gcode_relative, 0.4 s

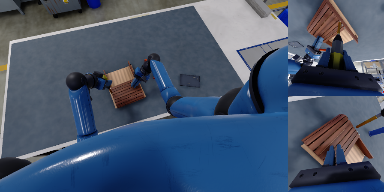R 486 -61 80, -18 65 -74, 40 74 55, 10. L 479 86 226, 38 -38 -85, 71 71 0, 38. Base. Camera 84 -16 880, 35 -10 -93, -28 -96 0

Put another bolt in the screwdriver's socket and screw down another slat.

T1 G91 G1 X0.0 Y0.0 Z0.0 A0.0 B0.0 C0.0 S10.6
T2 G91 G1 X0.3 Y-0.2 Z9.4 A0.0 B0.0 C0.0 S28.0
